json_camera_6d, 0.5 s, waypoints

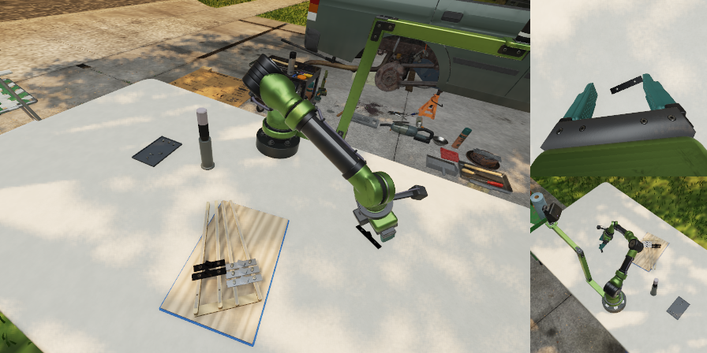R 290 117 619, 40 43 81, 30 77 -56, 82. Camera 562, 8 -72 -69
{"arm": {"position": [0.290, 0.117, 0.619], "rotation": [0.863, -0.473, -0.180, 0.304, 0.769, -0.562], "gripper": 0.082}}

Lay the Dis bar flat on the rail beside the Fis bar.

{"arm": {"position": [0.283, 0.124, 0.626], "rotation": [0.999, -0.032, 0.033, 0.046, 0.727, -0.685], "gripper": 0.076}}
